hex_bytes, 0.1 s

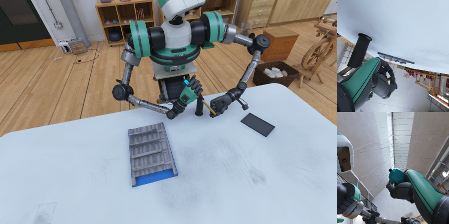R 126 444 667, 65 -33 69, 16 -82 -55, 0, tips 36 65 102, 20 36 71, 6 35 71, -9 29 68, -21 28 67. L 204 581 540, -47 -19 -86, 71 -67 -24, 0, tips 18 -41 106, 20 -53 108, 7 -45 63, -10 -43 56, -22 -41 51. Base. Camera 694, -4 71 70, 100 5 0

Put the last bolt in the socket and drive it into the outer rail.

800800800800800800FFF8008008008008008008008008008008008008008008007FF805807800800800FFF800800800800800800800800800800800800800800800800800800
